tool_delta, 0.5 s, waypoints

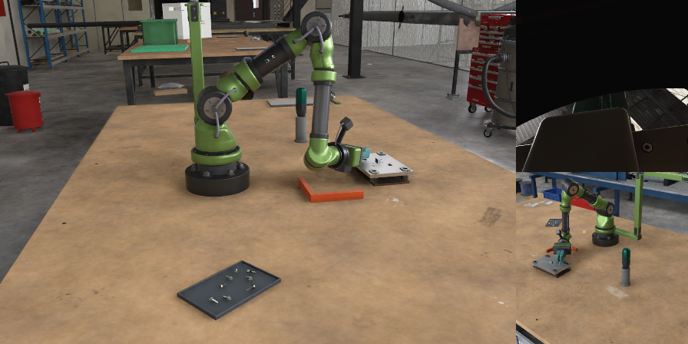R 289 385 1311, 68 17 71, -72 0 69, 6. Camera 1199, -1 32 95, 100 2 0

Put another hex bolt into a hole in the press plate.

R502499501500500500498
